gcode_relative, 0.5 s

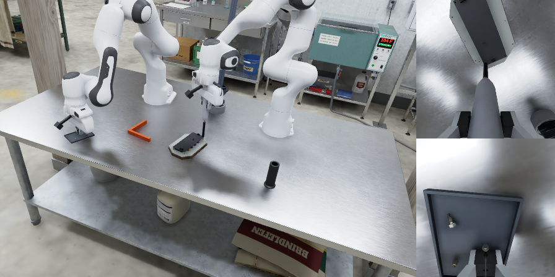R 563 -491 16, 1 0 -100, -34 -94 0, 2. L 345 52 204, 1 0 -100, -57 -82 0, 32. Camera 1554 472 842, -80 -26 -54, -36 93 8

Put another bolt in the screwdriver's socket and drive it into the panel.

T1 G91 G1 X0.0 Y0.0 Z0.0 A0.0 B0.0 C0.0 S0.0
T2 G91 G1 X-0.7 Y0.9 Z5.6 A0.0 B0.0 C0.0 S0.0
